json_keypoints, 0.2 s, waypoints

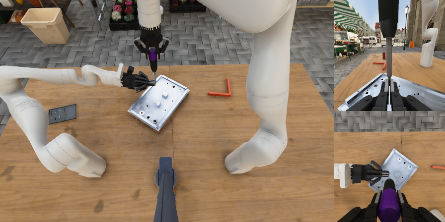R 445 43 328, 0 1 -100, 0 -100 -1, 31. L 447 67 142, -9 -99 -11, -100 9 0, 2. Camera -94 -2 808, 49 -1 -87, -2 -100 0
{"right": {"points": [444.6, 42.5, 447.6, 444.9, 69.0, 327.8, 444.9, 18.0, 327.3]}, "left": {"points": [457.4, 186.0, 155.1, 436.0, 68.1, 141.7, 457.9, 66.2, 141.8]}}

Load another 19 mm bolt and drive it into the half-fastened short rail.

{"right": {"points": [444.5, 42.5, 448.4, 444.9, 53.8, 328.5, 444.9, 33.3, 328.3]}, "left": {"points": [457.4, 184.9, 160.1, 436.4, 67.1, 146.7, 457.5, 65.2, 146.8]}}
